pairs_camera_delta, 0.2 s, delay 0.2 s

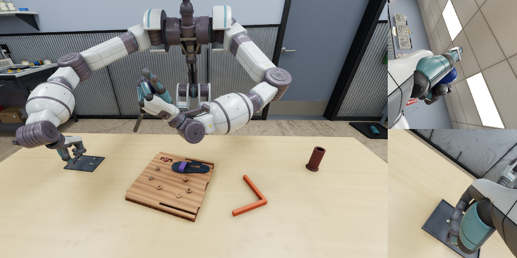R -540 147 803, 3 85 52, 5 -52 85, 0, tips 25 48 133, 28 67 135, 9 55 81. L -162 -170 528, -49 -87 6, 50 -23 84, 0, tips 86 -117 98, 31 -42 88, 7 -42 72. Base. Camera 550, -3 -85 -52

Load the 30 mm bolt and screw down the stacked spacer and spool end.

R: position x=+0 y=-4 z=-3 thumb thumb_x=+0 thumb_y=+3 thumb_z=-1 index index_x=+1 index_y=-5 index_z=-3 middle middle_x=+0 middle_y=+0 middle_z=+0 | L: position x=+0 y=-1 z=+0 rotation rx=-0.2 ry=+0.0 rz=-0.1 thumb thumb_x=-2 thumb_y=-1 thumb_z=+0 index index_x=+1 index_y=+0 index_z=-7 middle middle_x=+0 middle_y=-4 middle_z=-2 | base forward=+0 left=+0 turn_left=+0.0
